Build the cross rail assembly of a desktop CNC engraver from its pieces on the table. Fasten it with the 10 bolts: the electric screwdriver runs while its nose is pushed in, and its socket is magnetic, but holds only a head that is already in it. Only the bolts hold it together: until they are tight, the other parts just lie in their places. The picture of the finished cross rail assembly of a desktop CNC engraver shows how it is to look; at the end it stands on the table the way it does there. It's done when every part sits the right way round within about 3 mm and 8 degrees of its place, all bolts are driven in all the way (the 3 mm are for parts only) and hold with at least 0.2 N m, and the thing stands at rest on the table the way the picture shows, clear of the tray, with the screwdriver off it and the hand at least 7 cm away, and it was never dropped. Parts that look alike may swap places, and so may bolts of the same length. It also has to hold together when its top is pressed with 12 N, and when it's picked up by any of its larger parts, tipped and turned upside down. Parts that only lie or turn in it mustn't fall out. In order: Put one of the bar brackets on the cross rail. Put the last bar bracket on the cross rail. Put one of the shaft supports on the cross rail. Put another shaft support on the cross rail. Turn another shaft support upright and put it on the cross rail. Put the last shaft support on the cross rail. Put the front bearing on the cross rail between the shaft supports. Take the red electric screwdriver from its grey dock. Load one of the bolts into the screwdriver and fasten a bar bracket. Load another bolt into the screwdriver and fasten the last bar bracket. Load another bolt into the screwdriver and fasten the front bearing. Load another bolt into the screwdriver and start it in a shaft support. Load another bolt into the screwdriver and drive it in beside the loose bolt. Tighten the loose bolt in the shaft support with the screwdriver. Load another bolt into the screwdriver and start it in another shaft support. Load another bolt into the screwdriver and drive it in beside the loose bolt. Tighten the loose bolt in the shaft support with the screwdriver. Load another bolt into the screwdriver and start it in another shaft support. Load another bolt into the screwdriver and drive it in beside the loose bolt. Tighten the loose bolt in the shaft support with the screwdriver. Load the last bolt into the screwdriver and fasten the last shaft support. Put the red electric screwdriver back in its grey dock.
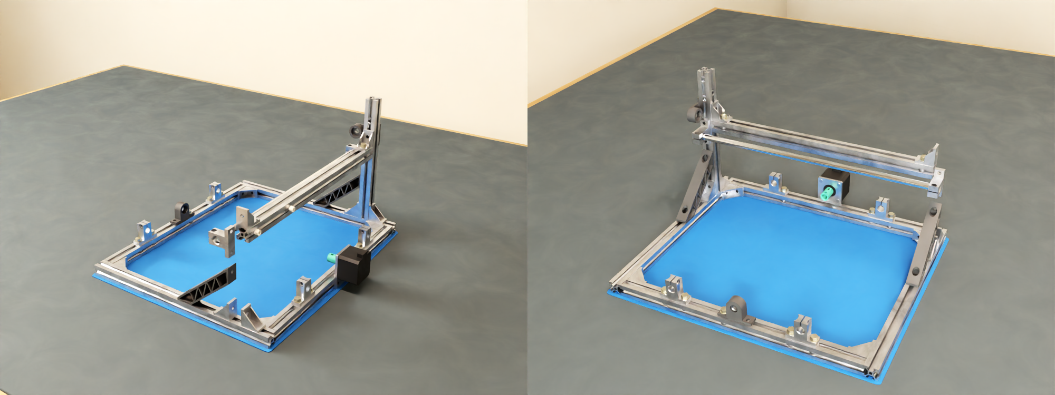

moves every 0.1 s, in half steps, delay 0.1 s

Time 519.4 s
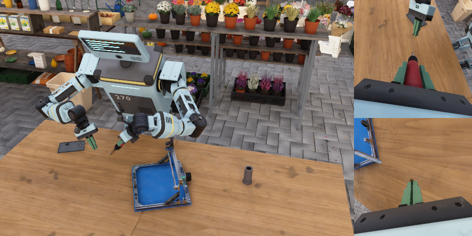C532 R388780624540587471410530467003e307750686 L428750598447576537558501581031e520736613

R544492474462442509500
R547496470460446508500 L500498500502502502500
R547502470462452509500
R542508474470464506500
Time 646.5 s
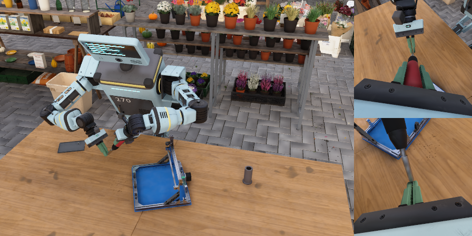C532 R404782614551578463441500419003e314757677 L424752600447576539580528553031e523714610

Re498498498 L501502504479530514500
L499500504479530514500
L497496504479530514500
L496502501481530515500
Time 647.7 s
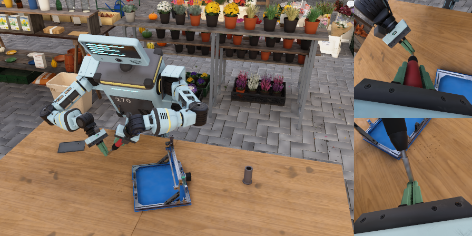C532 R404782614551578464441501419003e314756677 L424752600448576539585541533031e523715610

L498500502558414456500
L498502502558414456500e502472502
Re498506498 L498500502543436468500
L500500502519472485500e500488500
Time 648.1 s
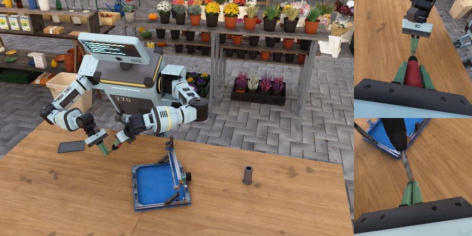C532 R404782614551578463441500419002e314756677 L424751600447576538554497584031e524710611

L500504502
L500496500500500500500
hold
hold
hold
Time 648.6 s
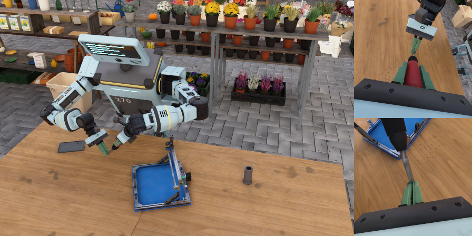C532 R404782614551578463441500419003e314757677 L424752600447576538552494585031e524710611

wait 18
R500498500498500500515
R500498500498500500509
R500500500
hold
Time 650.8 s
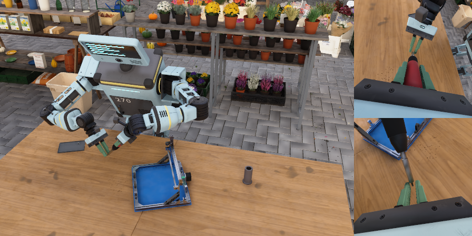C532 R405782614551577463441500419012e314757677 L424752600447576538552494585031e524710611

R495496503 L507488495500502500500
R488486508 L521470486498504502500
R476480520499494504500 L540454475491510502500
R459478535493482513505 L558442464483520505500
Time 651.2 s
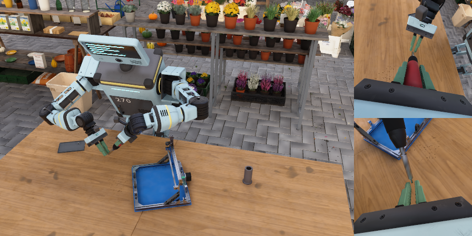C532 R403780615551578463442500419012e312755679 L427749598448576538554495584031e526708612

R446486545487468524500 L567438458476530506500
R446500546484456531500 L569438459472534507500e520474514
R451508543483448535497e468462526 L571440459470538506500
R455510542485444536500 L573444461469542504500e514478511
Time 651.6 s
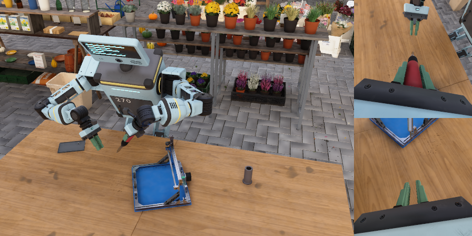C532 R392779624545583468467482407017e303748685 L442736590453581534571512570031e530703615

R458508537485444536507 L573450461466546506500
R462514539487442536500 L577468460469548504500
R462508535487440534500 L576470458469550504500
R463508533490438533500 L573478459469554502500
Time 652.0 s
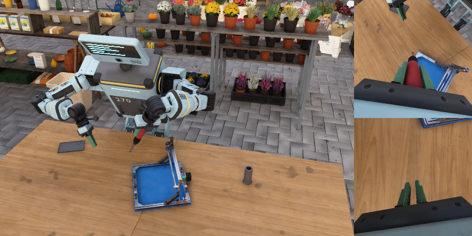C532 R383780632535590475515468406014e299741689 L458727581462588529589527537031e533701616

R463512532494438529500 L571484459469556502500e505490505
R461512531494438529500 L570488457471556502500
R461514533495436527500 L572488457471558500500
R462512535497436526500 L574490457474558497500
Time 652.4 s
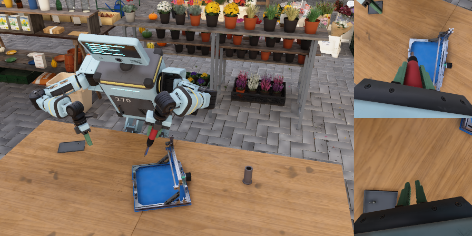C532 R373783640523596484566473430014e297737692 L475723571473594522594530486031e533699617

R461510535499434526500 L576488458474560497500e503482507
R459508535501434525500 L578492458476560497500e504476509
R456510536504434523500 L579494459478560496500
R454512538506434522500 L576494456481558494500e497480506
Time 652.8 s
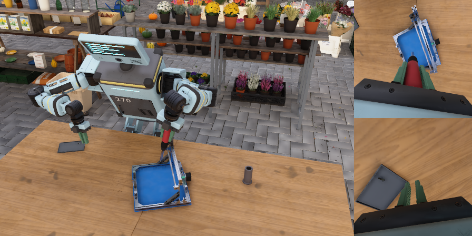C532 R366785647513599492593485466014e295734695 L490722563483597516581523447031e534696618

R451514539507438518500 L574502455483558493500
R453516540507442516500 L576516454483556493500
R461520535506454511500 L562546463487552491500e510514502
R473524523505474507500 L534574480489548492500
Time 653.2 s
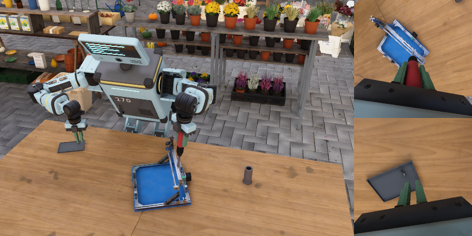C532 R356788655502600500600498510014e292732702 L506724554493599509552511416031e534695618

R485522513503488505500 L509590496491542492500
R495512505 L495592505495534493500
L493576507496522497500
L497556506498510500500e515518507
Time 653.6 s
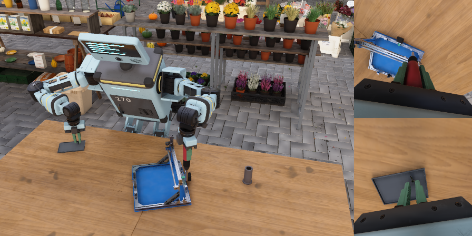C532 R353791658500600502598500518014e292732704 L508743553501600505526504404031e540704620

L500532502
hold
hold
hold
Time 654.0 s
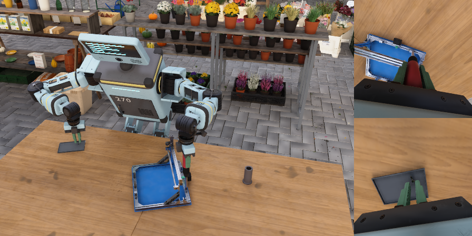C532 R353791658500600502598500518014e292732704 L508749554501600504524504403031e541705620

hold
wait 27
L500500500
L500502498
L501506496
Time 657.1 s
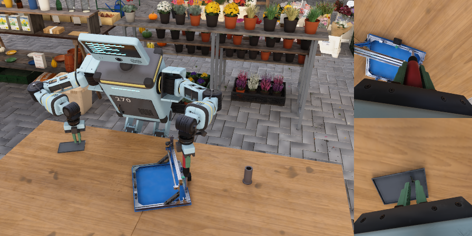C532 R353791658500600502598500518014e292732704 L508749554501600504524504403031e540705620

L500508498
L500510500
L500510500
L500510500
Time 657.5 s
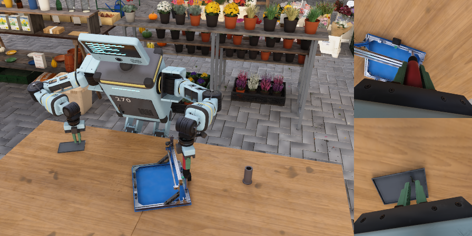C532 R353791658500600502598500518014e292732704 L508752553501600504524504403031e540706620

L500510500
L500498500
hold
hold
